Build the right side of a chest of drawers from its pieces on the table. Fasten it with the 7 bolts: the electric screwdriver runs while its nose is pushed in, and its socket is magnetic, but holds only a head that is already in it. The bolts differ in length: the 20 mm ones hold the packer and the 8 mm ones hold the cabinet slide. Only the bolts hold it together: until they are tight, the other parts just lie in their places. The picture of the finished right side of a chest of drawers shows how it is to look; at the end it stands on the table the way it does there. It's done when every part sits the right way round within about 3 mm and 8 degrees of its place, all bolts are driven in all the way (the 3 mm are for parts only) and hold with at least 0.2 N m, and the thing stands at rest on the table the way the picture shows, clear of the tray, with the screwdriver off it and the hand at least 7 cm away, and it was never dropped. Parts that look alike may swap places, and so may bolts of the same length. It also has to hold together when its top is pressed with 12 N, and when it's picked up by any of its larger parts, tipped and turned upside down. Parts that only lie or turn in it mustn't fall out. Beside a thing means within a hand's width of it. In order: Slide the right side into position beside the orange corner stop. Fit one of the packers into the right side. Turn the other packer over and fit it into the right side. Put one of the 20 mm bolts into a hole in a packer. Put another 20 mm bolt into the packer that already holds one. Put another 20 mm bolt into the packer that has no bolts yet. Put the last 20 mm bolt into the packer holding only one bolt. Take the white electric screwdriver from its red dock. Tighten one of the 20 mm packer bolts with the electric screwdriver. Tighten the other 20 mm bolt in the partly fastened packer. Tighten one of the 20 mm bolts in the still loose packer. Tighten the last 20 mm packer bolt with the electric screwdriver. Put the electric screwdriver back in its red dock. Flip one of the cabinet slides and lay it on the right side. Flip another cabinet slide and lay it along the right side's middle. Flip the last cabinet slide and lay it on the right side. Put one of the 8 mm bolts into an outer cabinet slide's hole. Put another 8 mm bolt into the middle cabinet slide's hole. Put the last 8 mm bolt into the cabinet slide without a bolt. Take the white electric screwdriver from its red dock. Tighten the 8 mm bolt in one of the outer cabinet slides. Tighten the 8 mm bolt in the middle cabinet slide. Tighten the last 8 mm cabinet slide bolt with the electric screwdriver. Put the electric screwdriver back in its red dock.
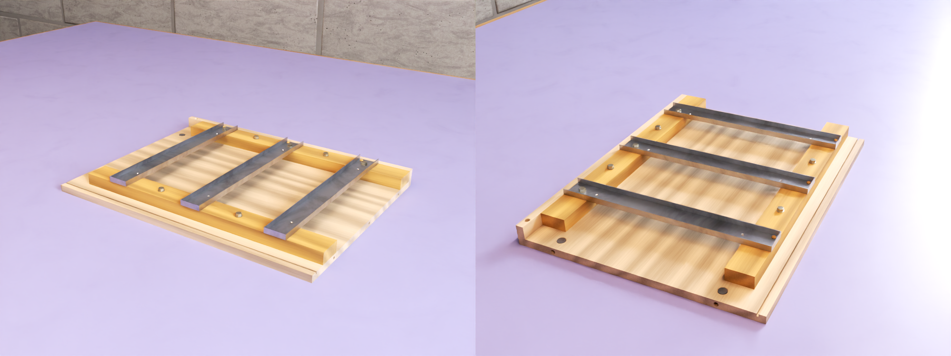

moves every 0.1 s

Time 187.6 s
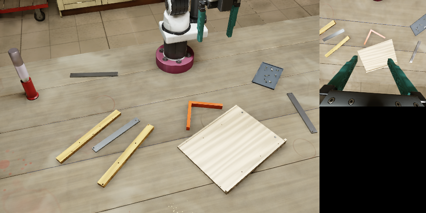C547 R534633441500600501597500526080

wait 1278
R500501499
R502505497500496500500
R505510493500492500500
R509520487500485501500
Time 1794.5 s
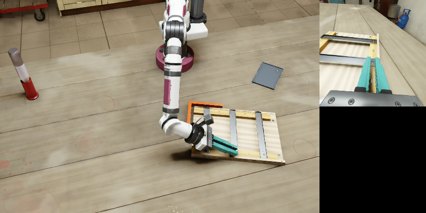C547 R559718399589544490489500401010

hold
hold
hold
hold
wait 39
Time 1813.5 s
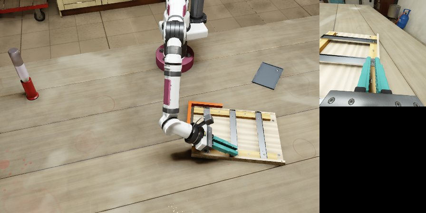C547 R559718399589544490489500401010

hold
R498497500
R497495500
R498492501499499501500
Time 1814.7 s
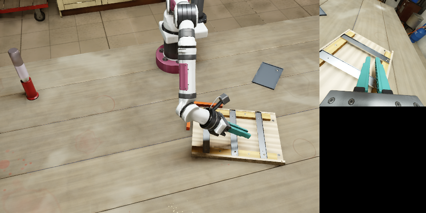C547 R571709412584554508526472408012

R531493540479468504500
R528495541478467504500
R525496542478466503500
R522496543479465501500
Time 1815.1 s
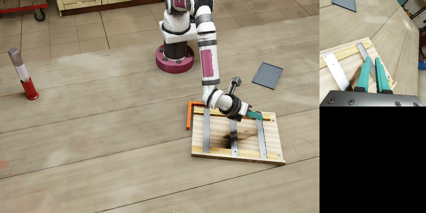C547 R583707429573564525564450442012

R520497541480465500500
R518498539480465499500
R516498538480464499500
R514498537481464498500
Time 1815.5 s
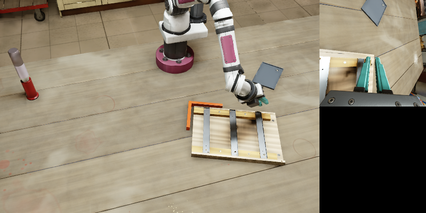C547 R590706446557573537580440495012

R513499536482464497500
R512500534483464496500
R511500532484464496500
R509500530485463496500
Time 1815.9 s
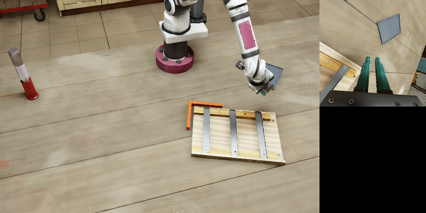C547 R595706460541581542565442549012

R508501528485463495500
R507502527486463494500
R507503526487463494500
R508503524487463494500
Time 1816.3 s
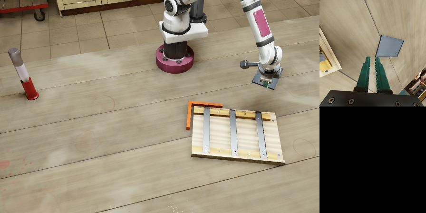C547 R598707472524588542524453585012

R508503522488463494500
R508503521489463494500
R508503520489463494500
R508503519490463493500
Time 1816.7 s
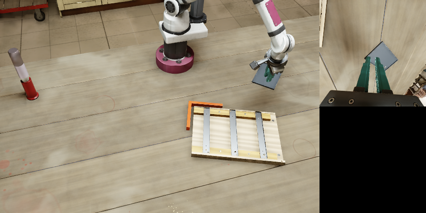C547 R601708480511593535472469591012

R509503519491463493500
R511503519491462494500
R512504519491462494500
R512504519491462494500
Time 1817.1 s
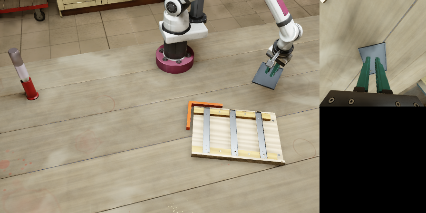C547 R605710488502597526425484565012

R513504519492462495500
R515504518493462495500
R515505518493462495500
R516505519493462495500
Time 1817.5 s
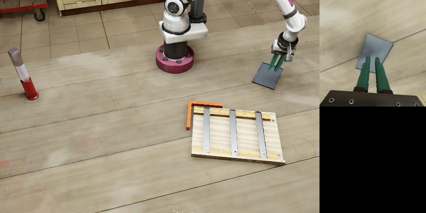C547 R610711495498599516403494523012

R517505520493461495500
R517506520494462496500
R518507520494464496500
R517508519495468496500
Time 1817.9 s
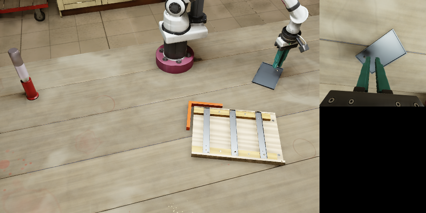C547 R618714504498600503407499463012

R513510516496475497500
R509510511498484498500
R505510506499492499500
R502507502500497499500
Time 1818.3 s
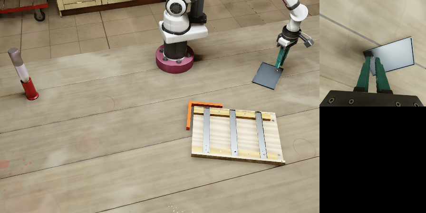C547 R622718508500600499420499440012

R500504500
hold
hold
hold
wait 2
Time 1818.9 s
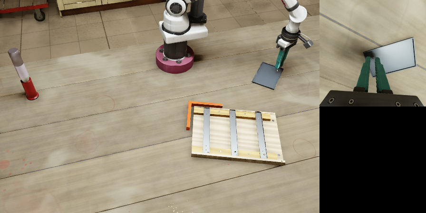C547 R622719508501600499421500439012

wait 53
R500500500500500500488
hold
hold
hold
hold
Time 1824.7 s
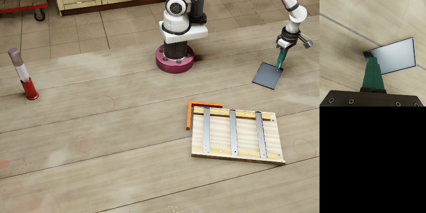C547 R622719508501600499421500439000

R501503501
R502507501
R503508501
R502507501
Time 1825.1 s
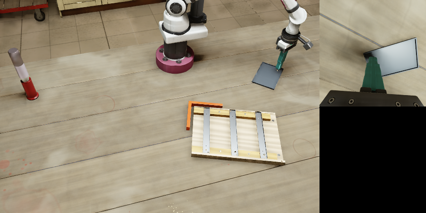C547 R623721509501600499421500439000

R501505500
R501504500
R500503499
R499501499
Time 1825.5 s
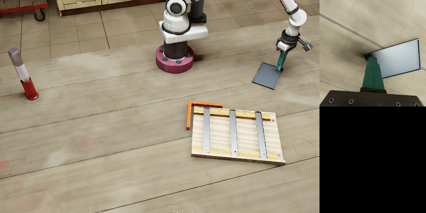C547 R623723509501600499421500439000

R497501498
R495501497
R494501496
R494501496
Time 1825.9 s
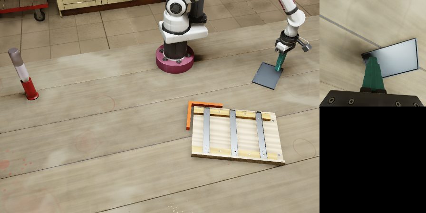C547 R622723508501600499421500439000

R495501496
R496501497
R497501498
hold
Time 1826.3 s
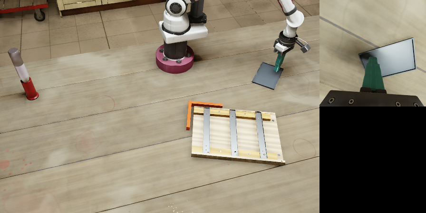C547 R620723507501600499421500439000

hold
hold
hold
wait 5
R500500500
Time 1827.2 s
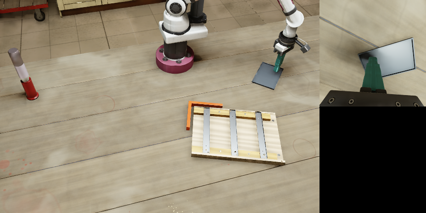C547 R620723507501600499421500439000

R500498499
R500496499501500501500
R501493499503499503500
R503493499504499504514
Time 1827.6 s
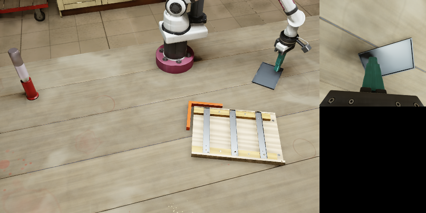C547 R620721506499600501421500439000

R505494498505499504510
R504497499505499503500
R502498500503500502500
R501499500
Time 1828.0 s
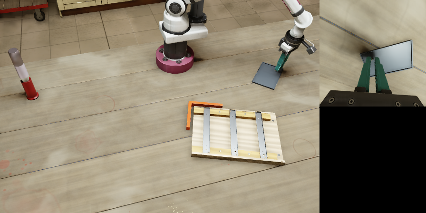C547 R622720506494600507422500438010

hold
hold
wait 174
R500500500500501500500
R500500500500504500500
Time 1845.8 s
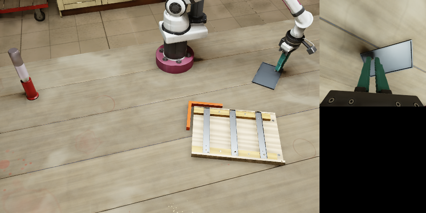C547 R622720506494600507421500439010

R499500500500508500500
R498500500500513500500
R498500500500516500500
R499500500500515500500
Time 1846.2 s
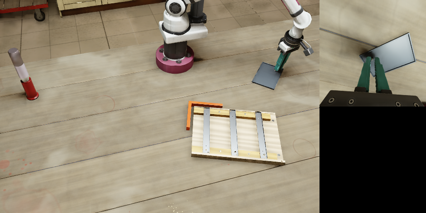C547 R621720506496600508411500455010

R500500500500511500500
hold
hold
hold
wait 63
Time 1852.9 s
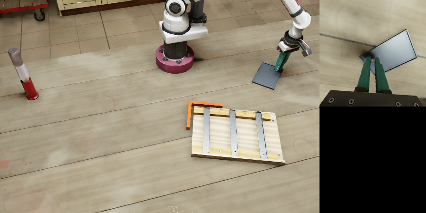C547 R621720506496600508408500461010

R500504500
R500511500
R500516500
R500513500
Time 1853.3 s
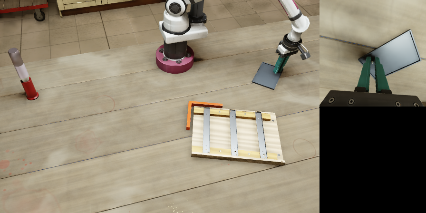C547 R621724506496600508408499461010

hold
hold
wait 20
R500502500500500500497
hold
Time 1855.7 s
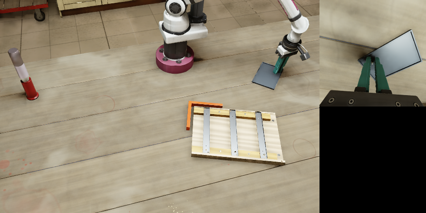C547 R621725506496600508408500461010

R500502500500500500497
R500502500500500500497
hold
hold
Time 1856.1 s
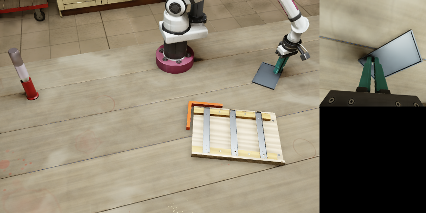C547 R621725506496600508408500461007

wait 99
R499500500
R499498500
R500492499
R500485499
